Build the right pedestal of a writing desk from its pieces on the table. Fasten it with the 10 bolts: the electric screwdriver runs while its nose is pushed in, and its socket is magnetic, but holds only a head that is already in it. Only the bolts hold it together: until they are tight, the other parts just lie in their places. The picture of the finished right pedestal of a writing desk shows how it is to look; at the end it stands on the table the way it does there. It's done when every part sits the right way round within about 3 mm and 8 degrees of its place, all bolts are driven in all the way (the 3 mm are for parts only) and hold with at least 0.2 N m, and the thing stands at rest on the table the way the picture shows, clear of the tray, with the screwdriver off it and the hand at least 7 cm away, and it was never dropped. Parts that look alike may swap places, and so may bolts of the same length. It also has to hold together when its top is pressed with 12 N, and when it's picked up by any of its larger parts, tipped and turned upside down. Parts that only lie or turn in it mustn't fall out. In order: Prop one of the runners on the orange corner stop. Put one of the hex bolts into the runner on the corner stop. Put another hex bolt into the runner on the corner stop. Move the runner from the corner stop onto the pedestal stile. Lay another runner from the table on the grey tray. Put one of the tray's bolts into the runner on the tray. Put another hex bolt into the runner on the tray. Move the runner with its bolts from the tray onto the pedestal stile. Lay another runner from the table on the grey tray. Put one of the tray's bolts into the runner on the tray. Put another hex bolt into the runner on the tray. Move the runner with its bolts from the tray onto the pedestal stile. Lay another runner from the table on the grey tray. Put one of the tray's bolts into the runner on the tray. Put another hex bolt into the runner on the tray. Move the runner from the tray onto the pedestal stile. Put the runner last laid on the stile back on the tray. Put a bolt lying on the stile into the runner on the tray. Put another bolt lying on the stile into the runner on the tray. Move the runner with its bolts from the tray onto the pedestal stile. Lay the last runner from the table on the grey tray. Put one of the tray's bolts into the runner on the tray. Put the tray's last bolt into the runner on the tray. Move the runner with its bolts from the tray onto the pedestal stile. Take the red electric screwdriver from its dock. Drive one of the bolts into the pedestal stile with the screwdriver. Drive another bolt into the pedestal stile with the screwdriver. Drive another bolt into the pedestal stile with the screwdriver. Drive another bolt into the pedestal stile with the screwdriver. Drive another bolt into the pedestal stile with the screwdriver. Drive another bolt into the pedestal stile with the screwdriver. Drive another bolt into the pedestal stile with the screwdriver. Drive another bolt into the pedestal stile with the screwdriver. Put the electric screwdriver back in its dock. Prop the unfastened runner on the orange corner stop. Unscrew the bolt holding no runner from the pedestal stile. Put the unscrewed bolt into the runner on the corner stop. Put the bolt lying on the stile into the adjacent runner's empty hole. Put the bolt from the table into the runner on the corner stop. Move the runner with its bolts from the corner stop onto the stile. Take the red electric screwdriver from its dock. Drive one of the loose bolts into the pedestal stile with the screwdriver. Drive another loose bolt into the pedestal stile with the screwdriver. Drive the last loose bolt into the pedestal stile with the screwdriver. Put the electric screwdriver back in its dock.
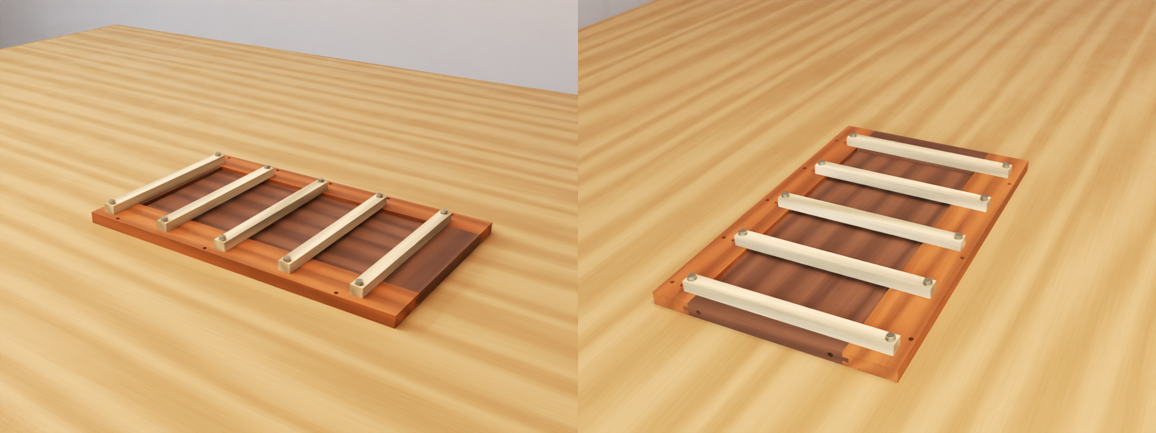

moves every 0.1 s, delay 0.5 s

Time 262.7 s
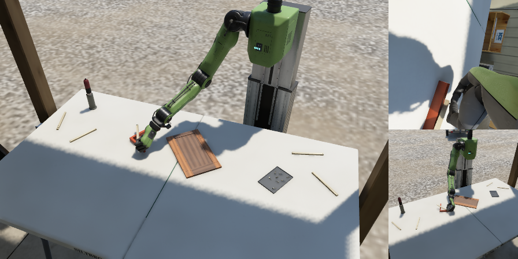C540 R425788560419557510499517401000t518539606i520551608m506543569r490541560e513726625

Ri500498498
R500498500
R501497500
R502498499
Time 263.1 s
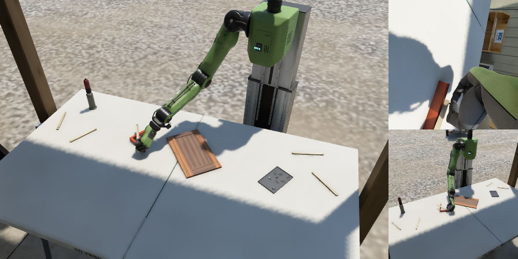C540 R425788560419557510499517401000t518539607i520551608m506543569r490541560e513726625

R502499499
R501500499
R500501499
hold
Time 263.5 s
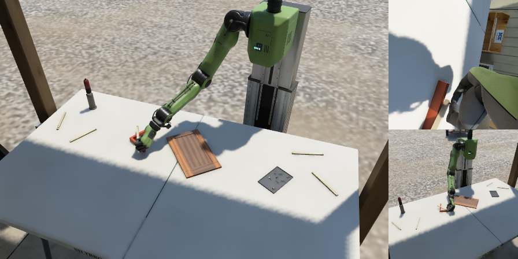C540 R426788560419557510499517401000t518540607i519552608m506543569r490541560e513726626

hold
R499500500
R499501501
R499501500
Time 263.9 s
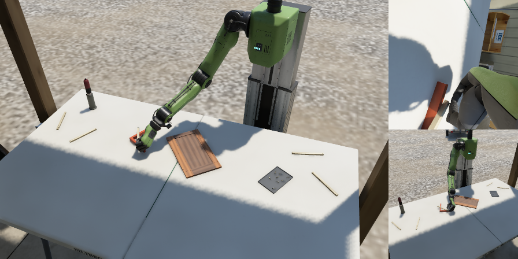C540 R426788560419557510499517401000t518540607i519552608m506543569r490541560e513727625

hold
hold
hold
hold
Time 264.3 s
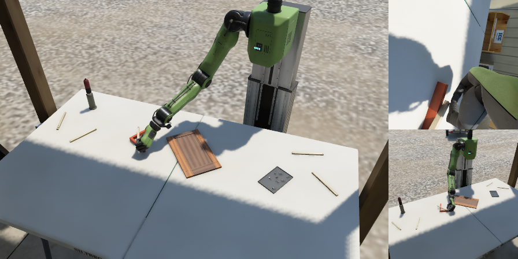C540 R426788560419557510499517401000t518540607i519552608m506543569r490541560e513726625

hold
hold
hold
hold
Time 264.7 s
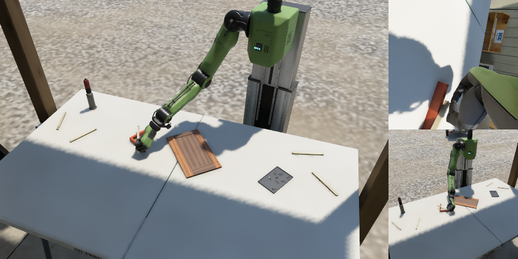C540 R426788560419557510499517401000t518540607i519552608m506543569r490541560e513726625

hold
hold
hold
hold
hold
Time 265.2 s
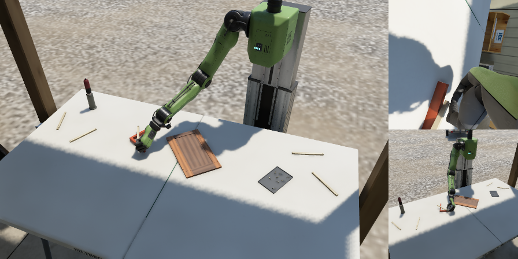C540 R426788560419557510499517401000t518540607i519552608m506543569r490541560e513726625

hold
hold
hold
hold
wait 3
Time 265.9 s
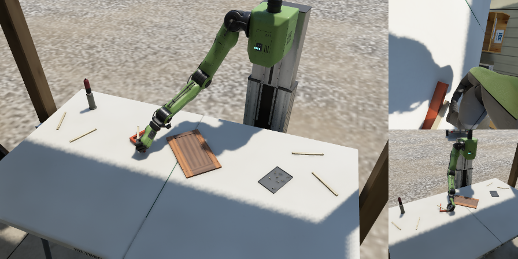C540 R426788560419557510499517401000t518540607i519552608m506543569r490541560e513726625

hold
R500499500
R500498500
R500497500
R500497500
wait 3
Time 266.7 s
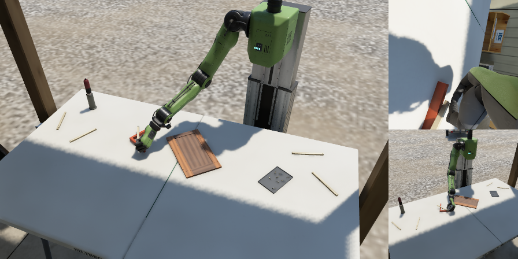C540 R426788560419557510499517401000t518540607i519552608m506543569r490541560e513726625

hold
hold
hold
hold
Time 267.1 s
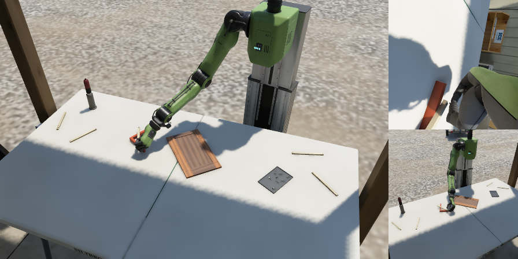C540 R426787560419557510499517401000t518540607i519552608m506543569r490541560e513726625

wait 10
Ri500498499
hold
hold
hold
hold
hold
hold
hold
hold
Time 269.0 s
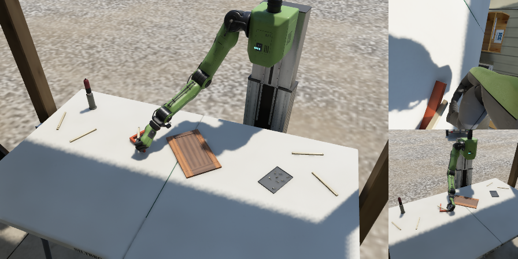C540 R426787560419557510499517401000t518540607i519552608m506543569r490541560e513726625

hold
hold
hold
hold
hold
Rt500502498
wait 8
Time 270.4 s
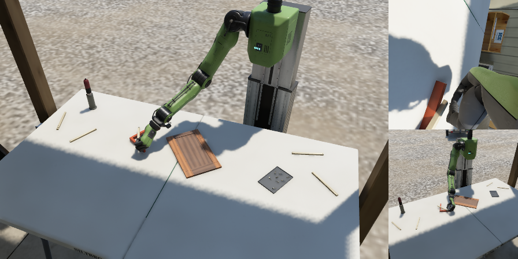C540 R426787560419557510499517401000t518539606i519552608m506543569r490541560e513726625

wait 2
R501500501
R501501503
R501502504500501500500
R500501502
hold
R499500499500500500500
R499501500
hold
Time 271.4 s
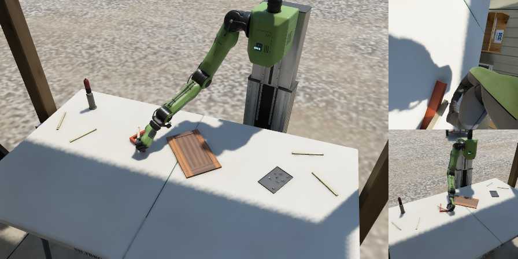C540 R426787561419557510499517401000t518539606i519552608m506543569r490541560e513727626

R500501501
R499501500
hold
R500500499
